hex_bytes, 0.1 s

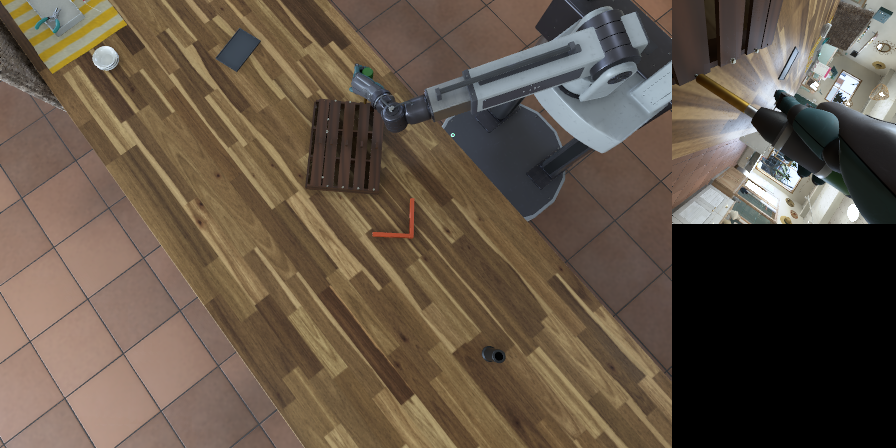R 79 1270 765, 19 28 94, -98 12 16, 0, tips 65 96 78, 21 43 87, 5 34 82, -11 34 77, -28 41 73. Base. Camera 1434, -2 98 21, 100 2 0

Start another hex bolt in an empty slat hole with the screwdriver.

800800800800800800FFF800800800800800800800800800800800800800800800800800800
